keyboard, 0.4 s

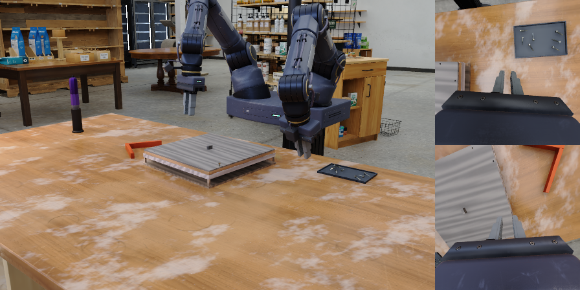R -97 284 1422, -7 100 -7, -55 2 83, 21. L 252 360 1182, 25 90 37, 67 12 -73, 13. Base. Camera 431, 0 27 96, 100 0 0

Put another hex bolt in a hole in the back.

L> d80 f10 w19 i7 q5 l13 x1
